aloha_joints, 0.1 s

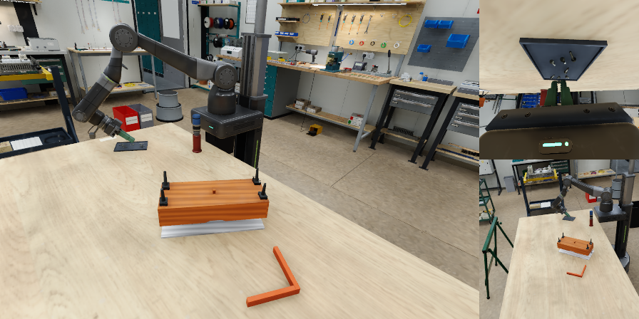R joints 22 78 60 6 91 -2, 457 -206 40, -66 38 -65, -42 -90 -10, 6. Torso joints 533. Base. Camera 852 920 552, -63 -61 -48, -72 69 7
[0.383, 1.362, 1.043, 0.104, 1.596, -0.042, 0.05, 0.533, 0.000, 0.000, 0.000]

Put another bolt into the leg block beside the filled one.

[0.312, 1.290, 1.168, 0.178, 1.508, -0.170, 0.00, 0.533, 0.000, 0.000, 0.000]
